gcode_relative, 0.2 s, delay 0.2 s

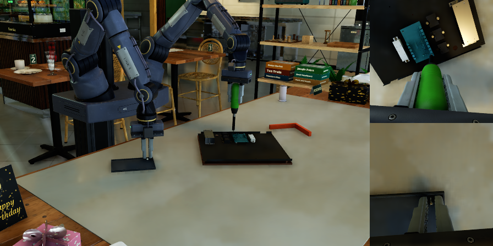R 442 -202 23, 0 0 -100, 59 81 -1, 10. L 538 190 168, -1 -1 -100, -96 -27 1, 31. Base. Camera 1395 -1073 546, -63 71 -30, 75 67 1

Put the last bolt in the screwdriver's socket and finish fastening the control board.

T1 G91 G1 X-0.5 Y-0.2 Z-1.6 A0.0 B0.0 C0.0 S7.0
T2 G91 G1 X0.2 Y-0.5 Z-2.7 A0.0 B0.0 C0.0 S0.4
